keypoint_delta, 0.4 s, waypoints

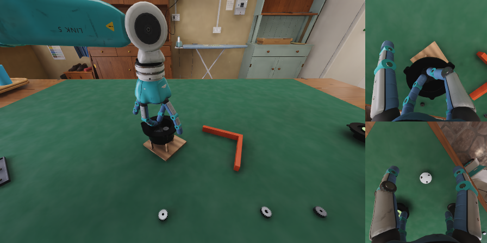R 633 186 141, 0 100 0, -100 0 -8, 126, tips 0 -73 123, 72 0 123, 0 72 123, -72 0 123. L -73 209 300, -3 100 6, 50 -4 86, 5, tips 0 11 122, 81 0 120, 0 -8 121, -75 0 122. Base. Head -3 35. Camera 297, 0 58 82, 100 0 0

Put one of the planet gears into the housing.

R500500499500501499500501501i500500500 L500506500498500496502500504t500490494i500500500m500514491r500500500 B500500500 E500500
